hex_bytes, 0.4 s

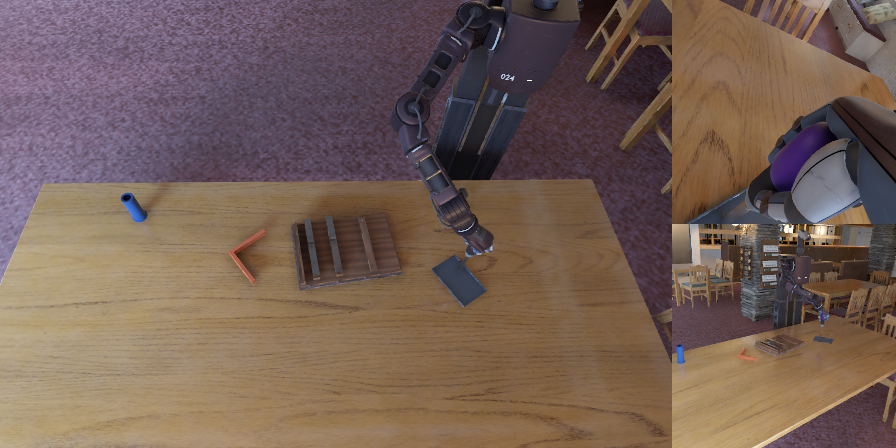R 410 1026 567, 6 99 14, 90 1 -44, 22, tips 13 21 104, 19 54 104, 6 57 105, -8 36 47, -18 35 43. Base. Camera 1180, 1 85 52, 100 -2 0

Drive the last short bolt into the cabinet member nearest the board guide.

7AB8FC7E678D7FDAE2E9C800800800800800800800800800800800800800800800800800800
